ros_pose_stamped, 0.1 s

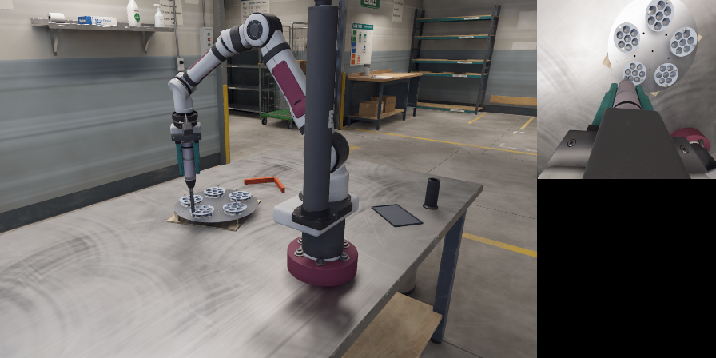R 429 47 174, 10 -9 -99, -64 -77 0, 33. Camera -425 704 510, 61 -72 -33, -77 -64 -1
pose: {position: {x: 0.4288, y: 0.0472, z: 0.1737}, orientation: {x: 0.938, y: -0.341, z: 0.060, w: 0.024}}
gripper: {position: 0.0329}

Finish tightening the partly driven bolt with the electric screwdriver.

pose: {position: {x: 0.4288, y: 0.0472, z: 0.1714}, orientation: {x: 0.938, y: -0.341, z: 0.061, w: 0.024}}
gripper: {position: 0.0009}
